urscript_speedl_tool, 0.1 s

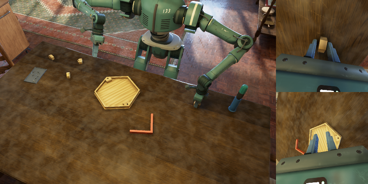R -260 847 1006, -19 87 -46, -42 35 84, 24. L 379 1093 820, 0 100 0, 50 0 86, 32. Base. Camera 1111, 0 77 64, 100 0 0

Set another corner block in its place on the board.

speedl(in_tool([0.000, 0.000, 0.000, 0.00, 0.00, 0.00]), a=5) # right
rq_move(200) # right
speedl(in_tool([0.000, 0.001, 0.003, 0.00, 0.00, 0.00]), a=5) # left
rq_move(255) # left
set_base([0.000, 0.000, 0.00])
